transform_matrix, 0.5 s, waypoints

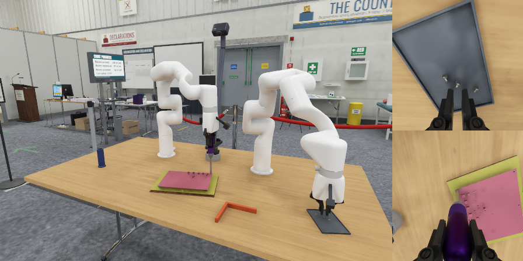R 280 102 216, -1 2 -100, 100 -8 -1, 31. L 421 643 41, -10 -1 -99, 6 -100 1, 11. Camera 1371 569 547, -87 -44 -23, -45 89 -1
right matrix: 0.075 0.997 -0.008 0.280 0.997 -0.075 0.021 0.102 0.020 -0.010 -1.000 0.216; gripper: 0.031
left matrix: 0.993 0.060 -0.101 0.421 0.059 -0.998 -0.014 0.643 -0.101 0.008 -0.995 0.041; gripper: 0.011

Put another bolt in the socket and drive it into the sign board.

right matrix: 0.076 0.997 -0.009 0.280 0.997 -0.076 0.017 0.101 0.016 -0.010 -1.000 0.212; gripper: 0.000
left matrix: 0.994 0.034 -0.101 0.422 0.033 -0.999 -0.011 0.643 -0.101 0.008 -0.995 0.034
